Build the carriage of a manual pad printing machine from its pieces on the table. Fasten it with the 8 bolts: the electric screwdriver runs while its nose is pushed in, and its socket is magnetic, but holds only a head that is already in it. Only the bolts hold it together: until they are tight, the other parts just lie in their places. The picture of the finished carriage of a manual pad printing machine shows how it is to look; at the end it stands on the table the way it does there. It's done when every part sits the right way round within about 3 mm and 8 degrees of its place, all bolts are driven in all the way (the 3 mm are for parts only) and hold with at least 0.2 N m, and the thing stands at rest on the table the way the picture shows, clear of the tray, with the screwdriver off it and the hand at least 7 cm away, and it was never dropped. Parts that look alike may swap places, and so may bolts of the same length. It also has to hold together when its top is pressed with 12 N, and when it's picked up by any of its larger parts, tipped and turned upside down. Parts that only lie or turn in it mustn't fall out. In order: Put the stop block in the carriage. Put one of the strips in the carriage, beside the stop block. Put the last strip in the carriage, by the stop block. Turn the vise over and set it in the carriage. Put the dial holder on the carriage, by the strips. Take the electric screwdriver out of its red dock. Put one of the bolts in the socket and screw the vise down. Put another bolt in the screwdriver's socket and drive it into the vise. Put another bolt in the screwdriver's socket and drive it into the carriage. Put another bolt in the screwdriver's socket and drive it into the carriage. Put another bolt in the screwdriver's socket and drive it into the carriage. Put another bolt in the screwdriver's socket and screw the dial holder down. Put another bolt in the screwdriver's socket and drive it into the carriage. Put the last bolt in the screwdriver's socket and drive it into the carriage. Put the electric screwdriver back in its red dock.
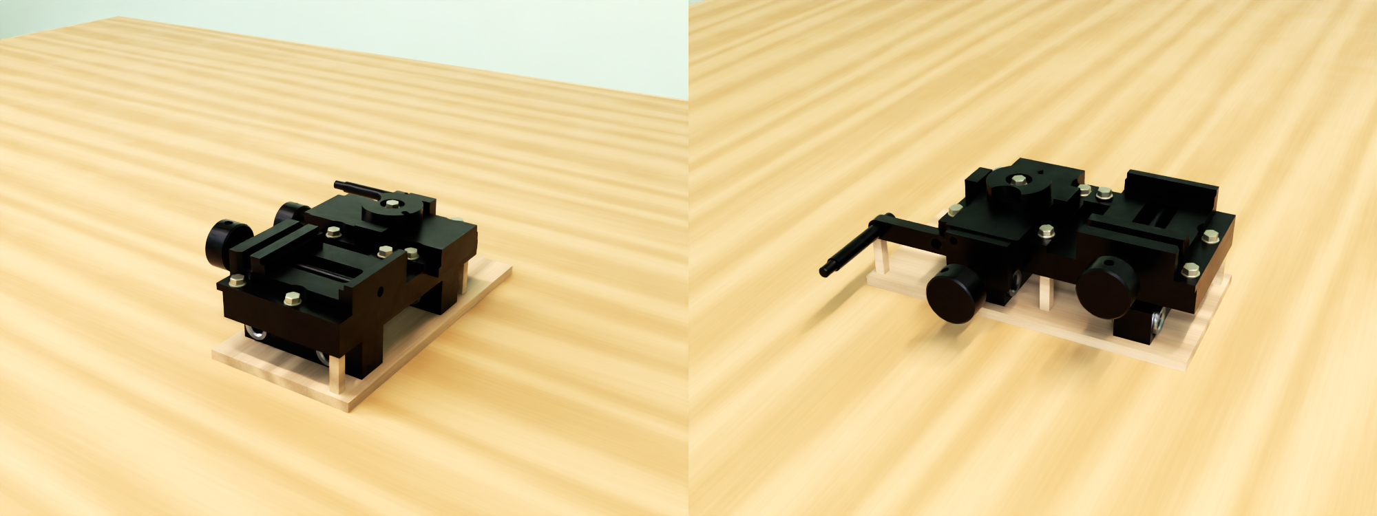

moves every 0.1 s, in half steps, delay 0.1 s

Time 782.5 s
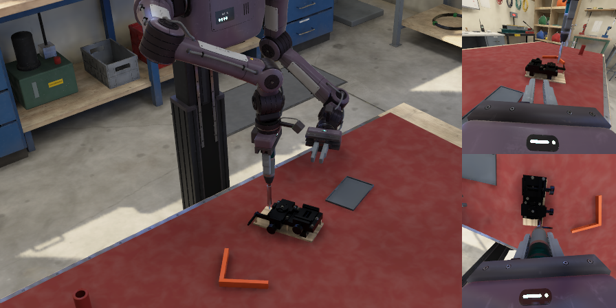C534 R514766622500600500468500405034e450660612 L553792667468515406405500532016e528737767

R502508504
R502512504
R502512501
R500510500
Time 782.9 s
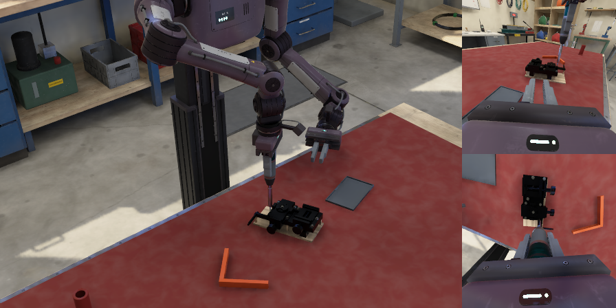C534 R515769622500600500468500405034e452662612 L553792667468515406405500532016e528737767

R499506502
R499502502
R499504502
R499508502
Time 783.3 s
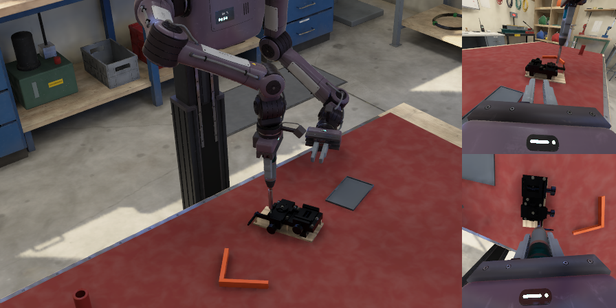C534 R515770622500600500467500405034e452662612 L553792667468515406405500532016e528737767

R497508501
R497506501
R497506501
R499500502
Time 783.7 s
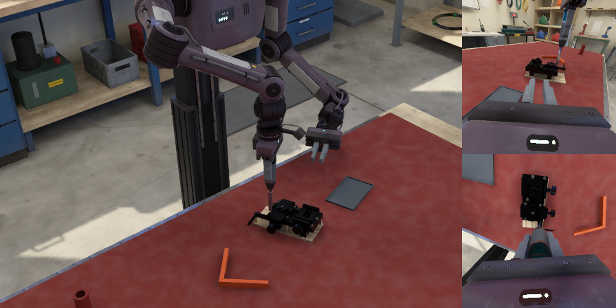C534 R515772622500600500468500405034e452663612 L553792667468515406405500532016e528737767

hold
hold
hold
hold
hold
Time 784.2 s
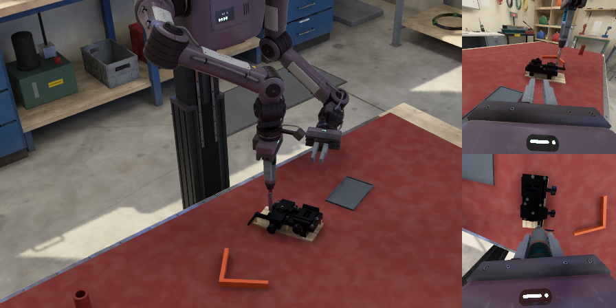C534 R515772622500600500468500405034e452663612 L553792667468515406405500532016e528737767

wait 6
R499498502
R499504502
R499508502
R499510502
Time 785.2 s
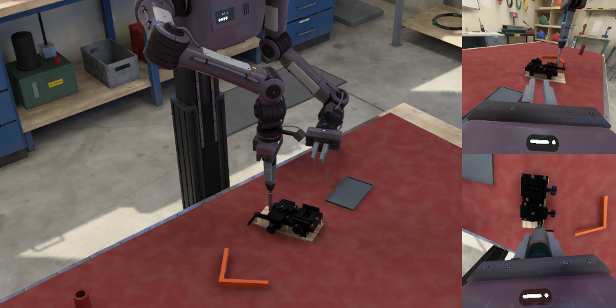C534 R515772622500600500468500405034e453664612 L553792667468515406405500532016e528737767

R499514502
hold
R497510501
R497512501
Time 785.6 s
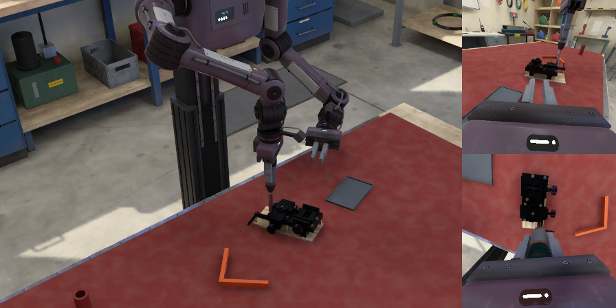C534 R515774622500600500468500405034e453665612 L553792667468515406405500532016e528737767

R497512501
hold
R497514501
hold
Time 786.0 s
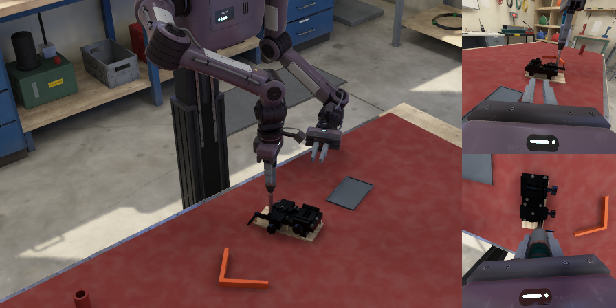C534 R515774622500600500468500405034e454665612 L553792667468515406405500532016e528737767

R496514502
hold
hold
R497514501
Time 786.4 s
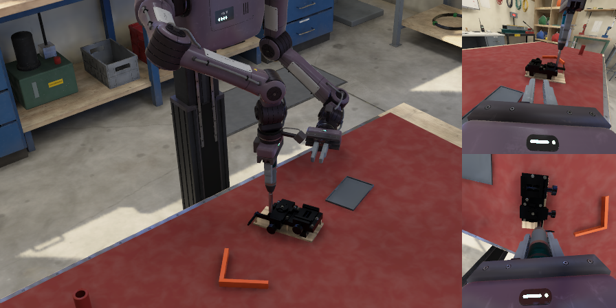C534 R515774622500600500468499405034e454665612 L553792667468515406405500532016e528737767

hold
R496514502
R496514502
hold
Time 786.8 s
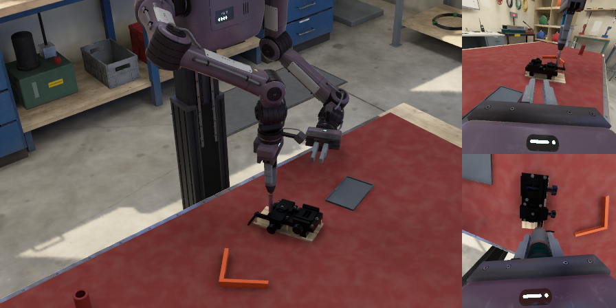C534 R515774622500600500468499405034e454665612 L553792667468515406405500532016e528737767

hold
R497514501
hold
hold
